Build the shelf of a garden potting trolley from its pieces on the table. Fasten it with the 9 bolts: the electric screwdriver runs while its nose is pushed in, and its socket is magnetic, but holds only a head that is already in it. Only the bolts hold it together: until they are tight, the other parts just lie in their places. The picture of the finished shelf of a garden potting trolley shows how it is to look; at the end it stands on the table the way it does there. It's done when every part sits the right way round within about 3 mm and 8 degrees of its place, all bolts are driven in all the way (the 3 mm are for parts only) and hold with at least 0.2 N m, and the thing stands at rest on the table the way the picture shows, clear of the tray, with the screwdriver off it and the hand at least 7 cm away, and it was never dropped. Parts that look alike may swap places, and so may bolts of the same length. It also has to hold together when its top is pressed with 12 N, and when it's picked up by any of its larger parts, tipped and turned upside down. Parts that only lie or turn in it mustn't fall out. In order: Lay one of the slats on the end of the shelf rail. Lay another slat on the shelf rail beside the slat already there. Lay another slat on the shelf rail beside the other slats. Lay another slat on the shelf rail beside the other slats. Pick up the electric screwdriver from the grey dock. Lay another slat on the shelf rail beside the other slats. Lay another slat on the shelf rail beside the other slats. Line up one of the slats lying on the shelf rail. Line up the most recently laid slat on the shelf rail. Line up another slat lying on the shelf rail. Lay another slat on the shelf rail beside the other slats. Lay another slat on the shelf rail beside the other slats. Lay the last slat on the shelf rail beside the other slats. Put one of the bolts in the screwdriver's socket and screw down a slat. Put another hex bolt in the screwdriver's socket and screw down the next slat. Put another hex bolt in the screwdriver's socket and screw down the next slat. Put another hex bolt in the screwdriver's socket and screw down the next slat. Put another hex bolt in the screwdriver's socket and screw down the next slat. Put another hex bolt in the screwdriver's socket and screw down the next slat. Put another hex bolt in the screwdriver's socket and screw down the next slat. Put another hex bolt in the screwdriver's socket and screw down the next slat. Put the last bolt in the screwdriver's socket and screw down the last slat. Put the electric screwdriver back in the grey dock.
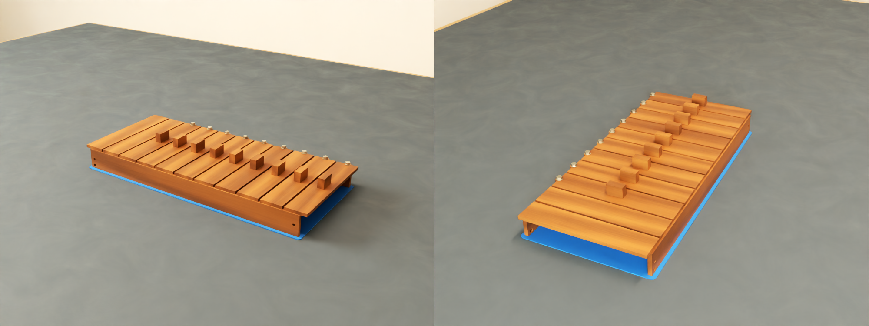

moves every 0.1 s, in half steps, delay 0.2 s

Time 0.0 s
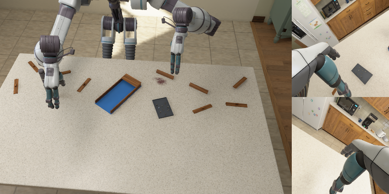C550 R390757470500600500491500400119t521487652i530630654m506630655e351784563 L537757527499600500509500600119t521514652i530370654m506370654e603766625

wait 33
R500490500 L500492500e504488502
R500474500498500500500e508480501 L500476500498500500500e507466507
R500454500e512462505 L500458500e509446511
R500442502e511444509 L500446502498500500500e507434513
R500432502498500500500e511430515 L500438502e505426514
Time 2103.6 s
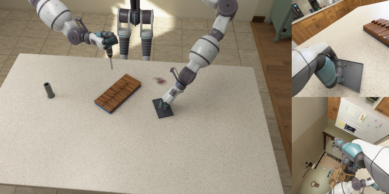C550 R468711528596485524524501403000t586616598i531546582m507543572e334678610 L527833511482597513559501581000t524451633i528435635m509445586e615721599

hold
hold
hold
hold
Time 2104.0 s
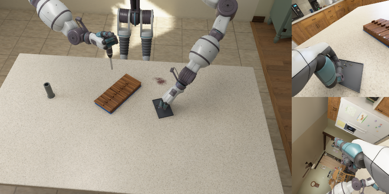C550 R468711528596485524524501403000t586616598i531546582m507543572e334678610 L527833511482597513559501581000t524451633i528435636m509445586e615721599

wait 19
L500490500
L500468502
L496452502503496506500
L484456503508492517500
L475470508510490527500
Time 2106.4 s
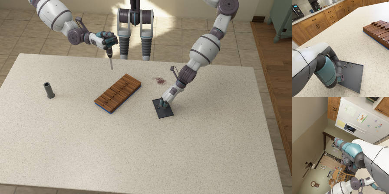C550 R468711528596485524524501403000t586616598i531546582m507543572e333678610 L527828511481597512558501581000t524451633i528435636m509445586e616719599

L472478506511488531500e508524519
L470478505511488531500
L468478505511488531500
L469482511511488533500
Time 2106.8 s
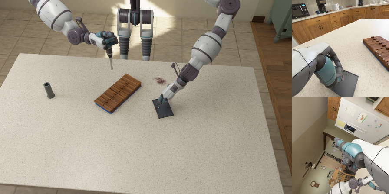C550 R468711528596485524524501403000t586616598i531546582m507543572e334678610 L521821512462591517551505586000t524451633i528435635m509445586e618721603

L469480509509486533500
L468480507509486533500
L469480509511486533500
L469484511511486533500
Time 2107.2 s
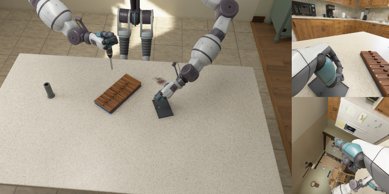C550 R468711528596485524524501403000t586616598i531546582m507543572e334678611 L513816513440578519541510591000t524451633i528435635m509445586e619729609

L467482509511488533500
L467482509511488533500
L465482509511486533500
R504498500 L465484511511486533500e478576546
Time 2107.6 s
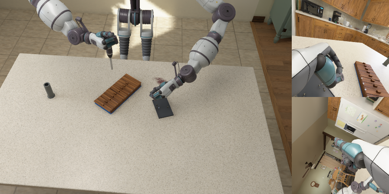C550 R468711528596485524524501403000t586616598i531546582m507543572e334678611 L505810515422559518530510595000t524451633i528435635m509445586e618740615

R510498499 L465484511509486533500
R518500500 L465486511509486533500e464584553
R532498499 L465482509511486533500e456584554
R548498496 L463484511511488535500
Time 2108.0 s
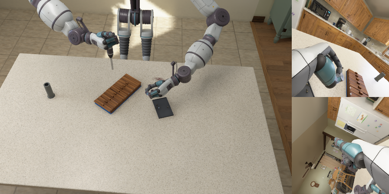C550 R469711528596485524524501403000t586616598i531546582m507543572e334678610 L497806517408538513518509598000t524451633i528435635m509445586e614755624

R562498495 L463484511511488535500e444582555
R572500494 L465486511511486533500e439580557
R576500494 L463484511511486533500e433578560
R572498494 L463482511511486533500e427576558
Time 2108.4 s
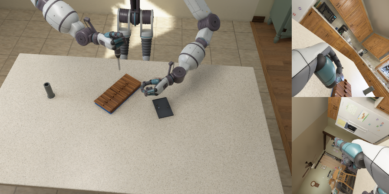C550 R480711527596485524524501403000t586616598i531546582m507543572e338681605 L490800519401513507507503600000t524451633i528435635m509445586e604771634

R558500495e532520469 L463484511509488531500e423570557
R542498496 L469486511508490525500e426558550
R526496498 L479488508506492518500
R516500499 L486496505503494512500
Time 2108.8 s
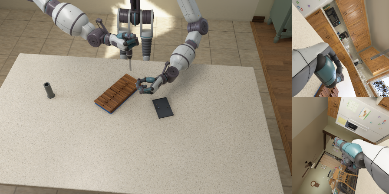C550 R495711526596485524525501403000t586617598i531546582m507543572e347686597 L482796520400490498498497600000t524451633i528435635m509445586e590787646

L494500503
hold
hold
R500498502
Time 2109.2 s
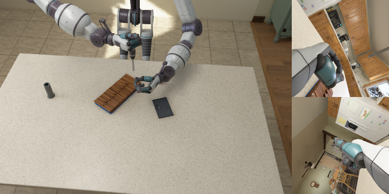C550 R498711525596485524524501403000t586617598i531546582m507543572e349687595 L480795521402484494495494600000t524451633i528435635m509445586e582792652

hold
hold
hold
hold
hold
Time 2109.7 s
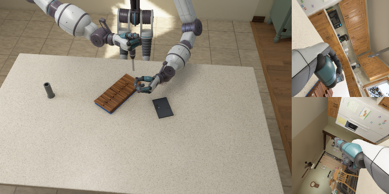C550 R498711525596485524524501403000t586617598i531546582m507543572e349687595 L480795521402483494495494600000t524451633i528435635m509445586e581792652

hold
hold
hold
hold
Li500502499
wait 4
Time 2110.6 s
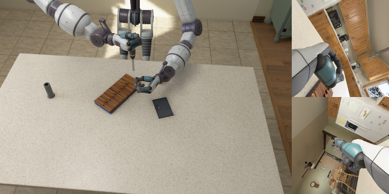C550 R498711525596485524524501403000t586617598i531546582m507543572e349687595 L480795521402484494495494600000t524451633i528435635m509445586e582792652

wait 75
Li500501499
hold
hold
hold
hold
hold
Li500501500
hold
hold
hold
hold
hold
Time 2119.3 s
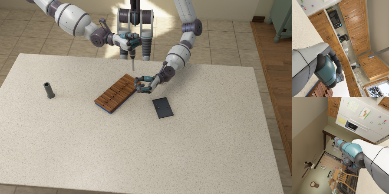C550 R498711525596485524524501403000t586617598i531546582m507543572e349687595 L480795521402484494495494600000t524451633i528435635m509445586e582792652

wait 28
R500504500500502502500 Lt501498499
R502510500498504502500
R504524500498508504500e498530502
R508540501498514504500e498548504
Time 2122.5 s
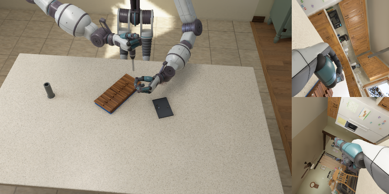C550 R498712525596485523523501403000t586617598i531546582m507543572e349688595 L480795521402483494495494600000t524451633i528435635m509445586e582792652

R510554501496520504500
R512564499494522504500e508558499
R512564499496520504500
R510556499498516504500
